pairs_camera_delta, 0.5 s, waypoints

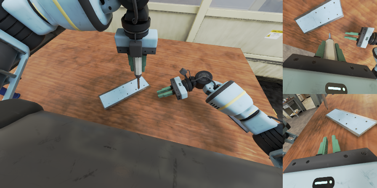R 98 0 501, -92 31 25, -10 -78 61, 15. L -13 -98 350, 0 53 85, 100 5 -3, 30. Base. Camera 1255, 0 -52 -85

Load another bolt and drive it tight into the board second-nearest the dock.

R: position x=+202 y=+28 z=-27 rotation rx=-13.7 ry=+31.8 rz=-4.7 grip=-6 | L: position x=-115 y=-13 z=+46 grip=-15 | base forward=+0 left=+0 turn_left=+0.0
